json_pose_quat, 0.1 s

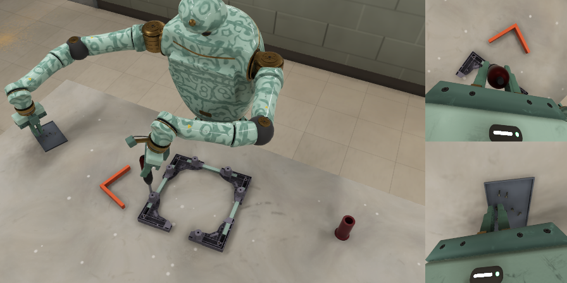R 580 -553 29, -1 0 -100, -96 29 0, 9. L 635 22 176, 22 -37 -90, -86 -50 0, 32. Base. Camera 1201 548 1134, -60 -30 -74, -44 90 0
{"right": {"position": [0.580, -0.553, 0.029], "rotation": [0.003, 0.594, -0.804, -0.001], "gripper": 0.009}, "left": {"position": [0.635, 0.022, 0.176], "rotation": [0.109, 0.846, -0.487, 0.190], "gripper": 0.032}, "base": [0.000, 0.000, 0.000]}

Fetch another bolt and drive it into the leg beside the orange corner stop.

{"right": {"position": [0.579, -0.553, 0.029], "rotation": [0.003, 0.594, -0.805, 0.000], "gripper": 0.010}, "left": {"position": [0.635, 0.022, 0.178], "rotation": [0.109, 0.846, -0.486, 0.190], "gripper": 0.022}}
